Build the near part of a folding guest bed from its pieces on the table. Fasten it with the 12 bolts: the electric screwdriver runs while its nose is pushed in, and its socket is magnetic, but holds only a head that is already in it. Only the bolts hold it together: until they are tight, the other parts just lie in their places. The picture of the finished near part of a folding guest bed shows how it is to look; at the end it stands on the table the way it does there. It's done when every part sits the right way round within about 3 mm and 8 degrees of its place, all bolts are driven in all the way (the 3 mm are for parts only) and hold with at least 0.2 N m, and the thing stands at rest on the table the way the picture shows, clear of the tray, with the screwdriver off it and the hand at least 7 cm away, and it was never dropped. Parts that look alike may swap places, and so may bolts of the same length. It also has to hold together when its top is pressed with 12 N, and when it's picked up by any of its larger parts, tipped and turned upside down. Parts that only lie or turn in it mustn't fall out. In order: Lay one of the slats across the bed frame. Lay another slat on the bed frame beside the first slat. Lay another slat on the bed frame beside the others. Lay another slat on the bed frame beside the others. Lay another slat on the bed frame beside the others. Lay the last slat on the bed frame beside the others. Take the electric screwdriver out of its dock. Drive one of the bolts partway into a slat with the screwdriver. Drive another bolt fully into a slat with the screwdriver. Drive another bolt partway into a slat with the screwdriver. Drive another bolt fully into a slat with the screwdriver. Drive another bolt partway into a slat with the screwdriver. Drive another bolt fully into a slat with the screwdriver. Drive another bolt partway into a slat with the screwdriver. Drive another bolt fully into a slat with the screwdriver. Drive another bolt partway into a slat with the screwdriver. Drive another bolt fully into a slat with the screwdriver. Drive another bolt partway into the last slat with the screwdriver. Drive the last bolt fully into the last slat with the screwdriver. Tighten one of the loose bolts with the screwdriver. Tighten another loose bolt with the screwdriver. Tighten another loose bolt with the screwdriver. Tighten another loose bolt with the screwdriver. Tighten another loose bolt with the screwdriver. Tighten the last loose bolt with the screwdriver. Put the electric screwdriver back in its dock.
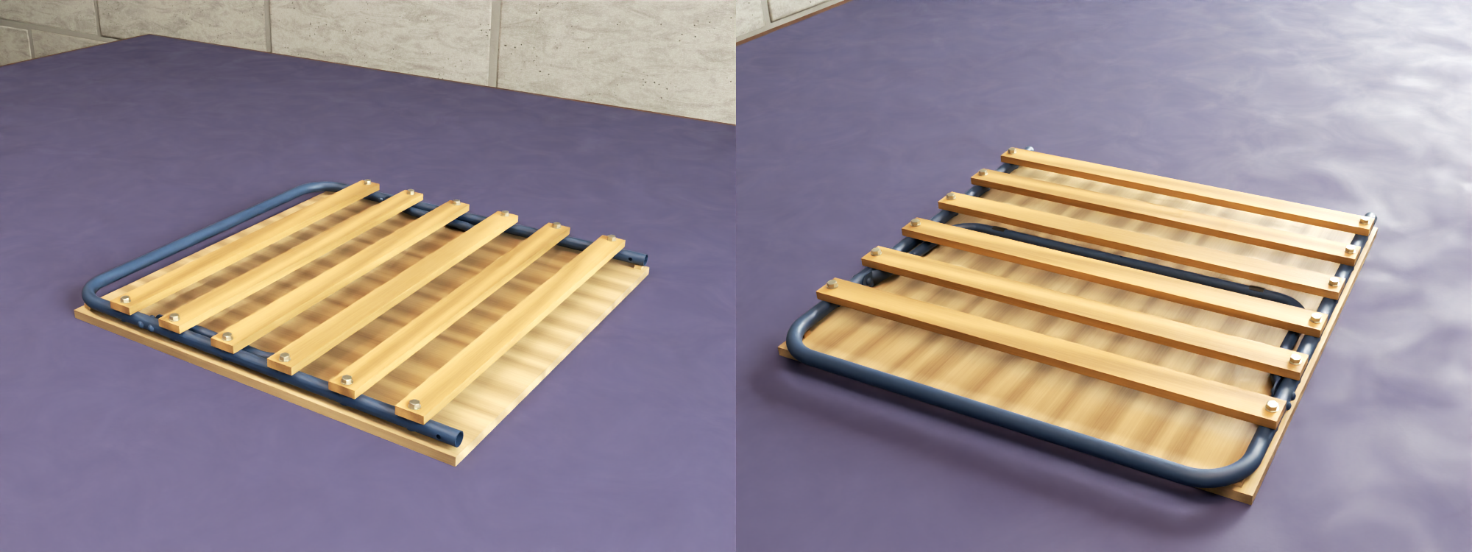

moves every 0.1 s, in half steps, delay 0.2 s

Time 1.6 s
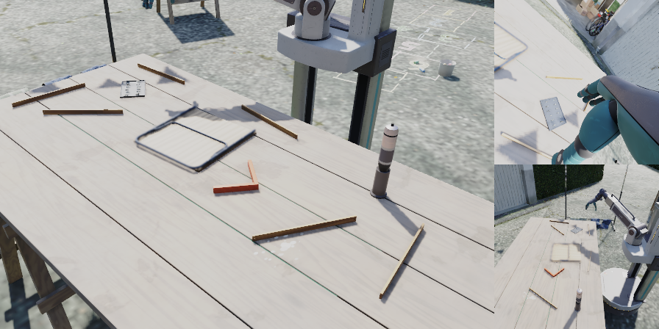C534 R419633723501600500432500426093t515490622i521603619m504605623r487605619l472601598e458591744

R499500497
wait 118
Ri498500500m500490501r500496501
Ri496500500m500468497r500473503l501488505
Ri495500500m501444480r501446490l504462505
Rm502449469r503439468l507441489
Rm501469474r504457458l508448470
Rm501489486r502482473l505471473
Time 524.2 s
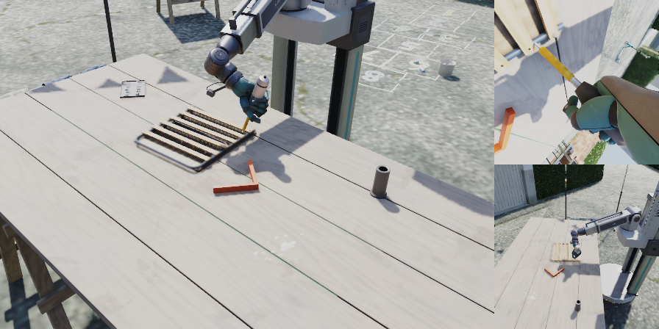C534 R513682585530538413578543545000t536565602i519531574m506529574r492526570l479527570e490641636

Rm499500499
R498498499t499503498
R496498492502500501500
R496500488
R496502488t498503499
R494502492
R496504494m501500498
R496504499l503500480
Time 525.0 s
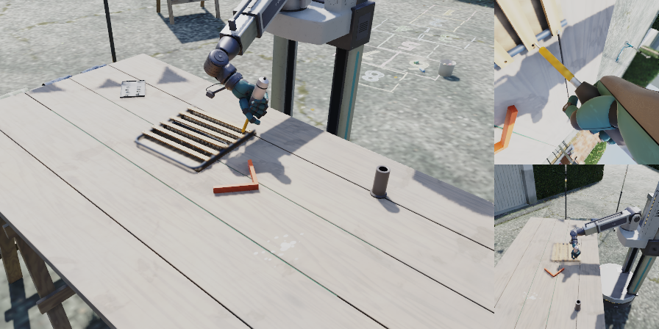C534 R513683582530539413578543546000t537565601i519531574m505529574r492526570l479527570e489641634

R500502500
hold
hold
R498498499
R499498497
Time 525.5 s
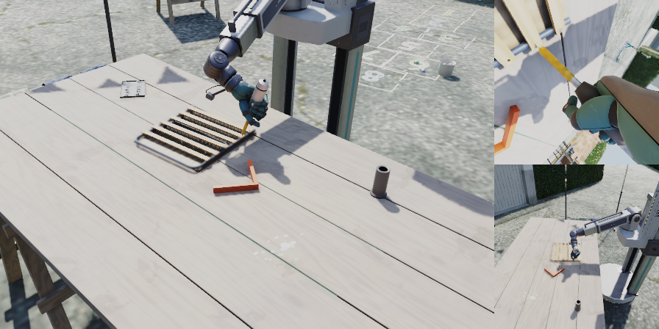C534 R513684581530539413578543545000t537565602i519531574m506529574r492526570l479527570e489642633

hold
R497498501500500500500
R496496505499500497500
R493492508496500492500
R489490509494500487500t497504498m499500498
R485490507493500485500
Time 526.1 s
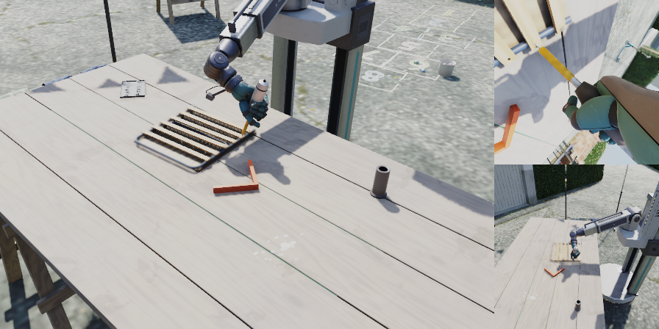C534 R513684581530538412578543545000t537565602i519531574m506529574r492526570l479527570e489642633

R481490506493500485500
R482490509491500484500
R480490510491500484500l504501480
R482492511491500484500
R482492511491500484500m501500498
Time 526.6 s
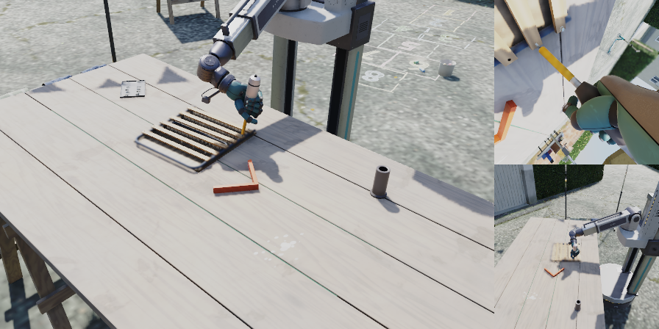C534 R509681583534527410583536542000t536565602i519531574m505529574r492526570l479527570e483646637

R481492512491500484500i500500489
R483494511494500485500
R489496507496500492500t498504497r499503482
hold
hold
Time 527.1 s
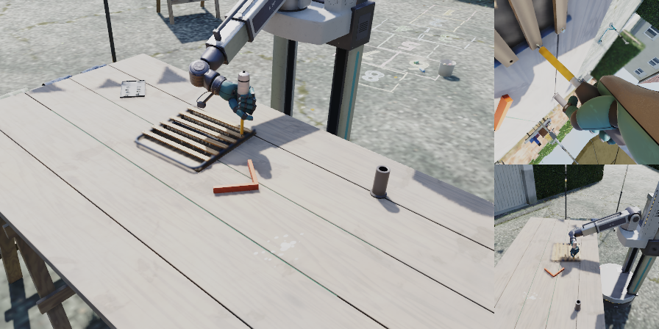C534 R505679586537514408588527539000t536565602i519531574m506529574r492526570l479527570e477652640

Rr500503482
Rl503500480
Ri501500489
R497500501
R497502503t498503499
R499504504
R499504502
R499502502
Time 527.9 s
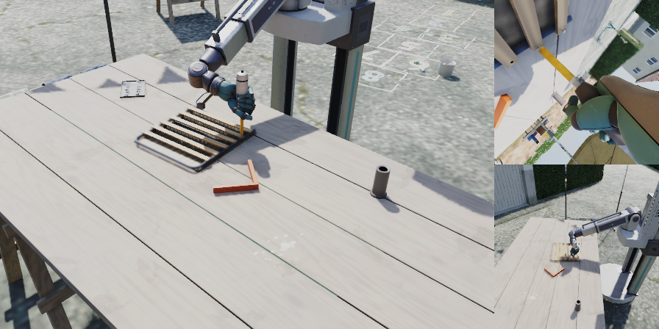C534 R505679586537512408588527539000t536566601i519531574m506529574r492526570l479527570e476653641

R501502504
Rm499499499
R496500499
R496500494503500499500
R494500492m500500498
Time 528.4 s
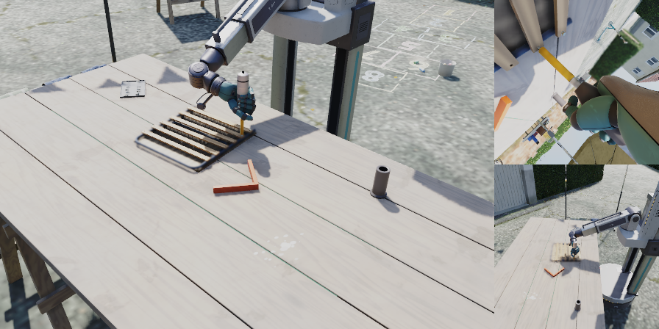C534 R505680587537512408588527539000t536565602i519531574m505529574r491526570l479527570e477653641

R497500497
R499500504l504501480
R497500508
R497500509m501500498
R496500505r501503482
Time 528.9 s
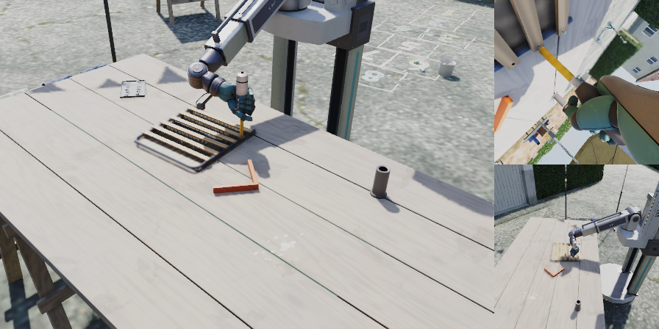C534 R505680586537513408588526539000t536565602i519531574m505529574r491526570l479527570e476653640

R499500497
R500502494
R503500492r500503482
R501500496
R497500501
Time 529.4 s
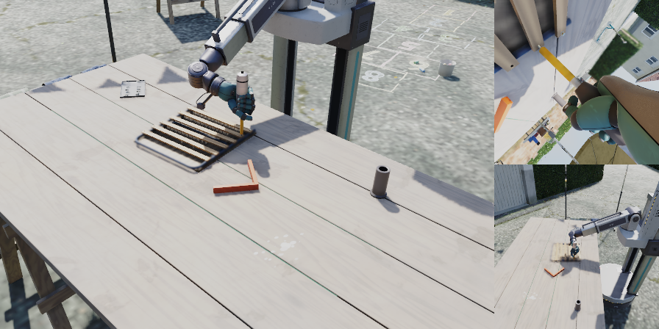C534 R505680586537514408588526539000t536565602i519531573m506529574r492526570l479527570e476653641

R493502502m500500499
R491500501
R496500501
R500500500
R503502499l503500481
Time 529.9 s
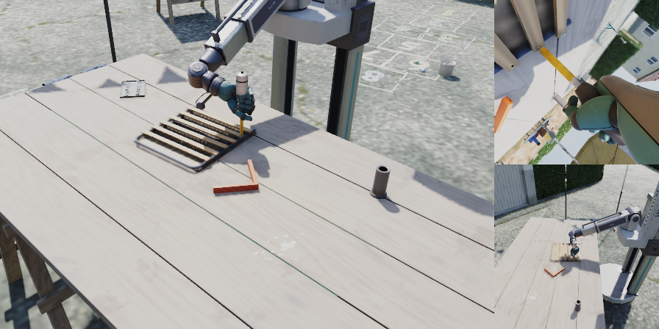C534 R505680587537514408588526539000t536565602i519531574m506529574r492526570l479527570e476653641

R504500499
R503500499
R496500499
R492500497i501500490
R492500497
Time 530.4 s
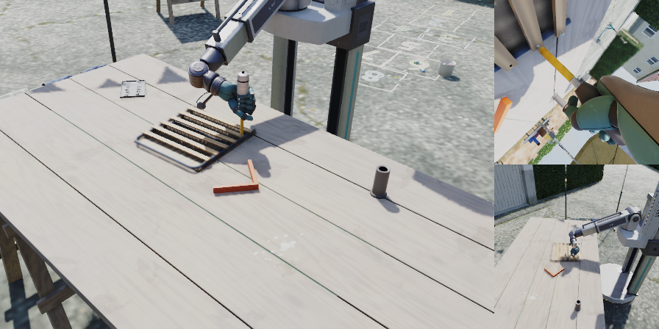C534 R505680586537514408588526539000t536565602i519531573m506529574r492526570l479527570e477652641

hold
R500502500
R503500503m500501498
R502500505r499503482
R499500502
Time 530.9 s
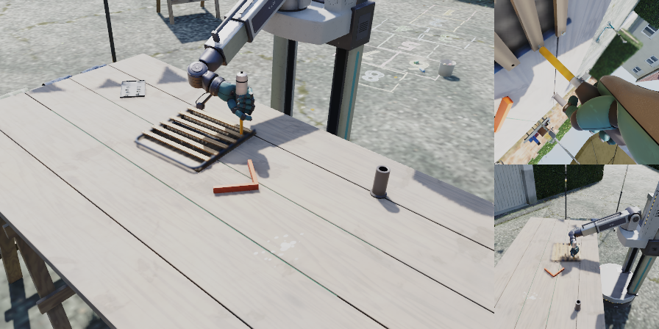C534 R505680586537514408588526539000t536565602i519531574m506529574r492526570l479527570e476653640

R496502499
hold
Rr500503482
Rm499500499
R498500499
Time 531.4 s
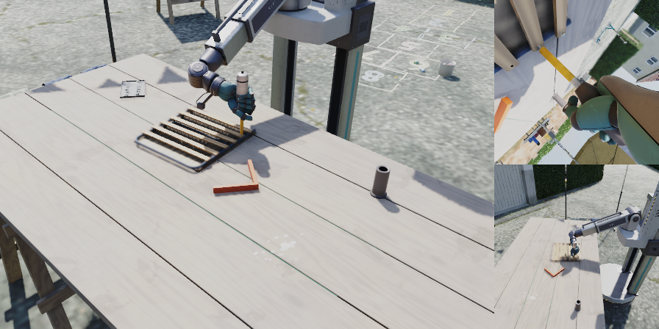C534 R505680587537514408588526539000t536565602i519531574m506529574r491526570l479527570e476653641

hold
Rm500499498l504501480
hold
R499500497
Rt498504498m501500498
Rr501503482
R498500499
Rm500500499
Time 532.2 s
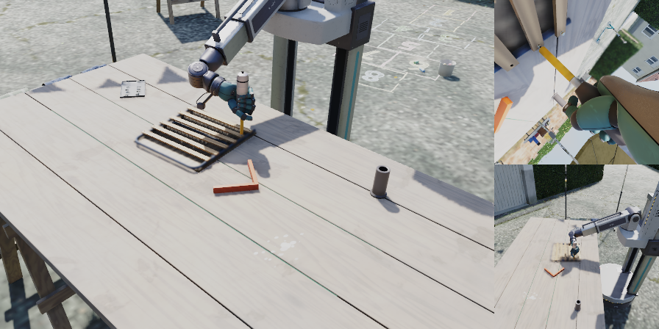C534 R505680586537514408588526539000t536565602i519531574m505529574r491526570l479527570e476653641

hold
hold
Rr500503482
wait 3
R498496499
R496492501l503500481
hold
R498496499
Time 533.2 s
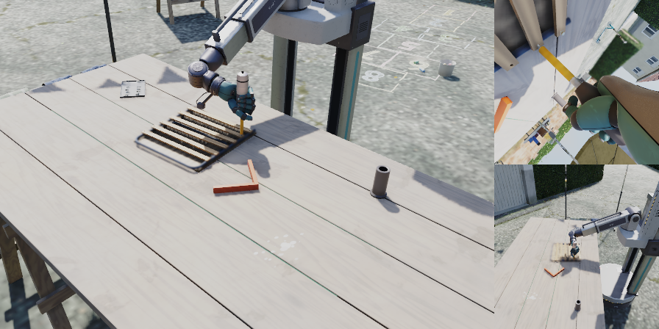C534 R505679586537514408588526539000t536565602i519531574m506529574r492526570l479527570e476652641

R499498497i501499489r499503482
R499500497500500500500
R498504499
R498506499
R497504503t497505498m500500498l504500481
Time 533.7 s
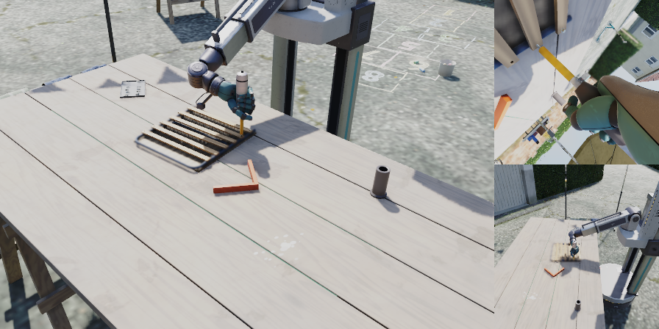C534 R505679586537512408588526539000t536565602i519531574m506529574r491526570l479527570e476653640

R498502506i501500489
hold
R499500497l502502479
R498500493t498505497r500503482
R499500491
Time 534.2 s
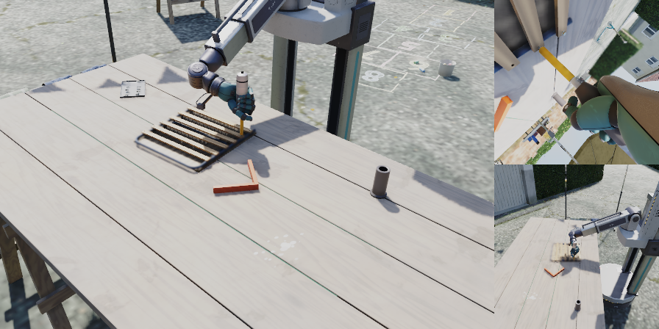C534 R505680586537513408588526539000t536565602i519531574m506529574r491526570l479527570e476653641

R499500496
R497500501
R494500506r501503483
R491502507l503501479
R494500504
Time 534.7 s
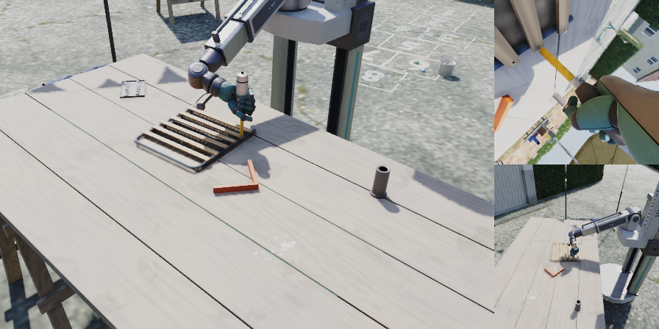C534 R505680585537513408588526539000t536565602i519531574m505529574r491526570l479527570e476653640

R500500500t498505496l504501479
R505500498
R505502498
hold
R498500499t498504498l504500480
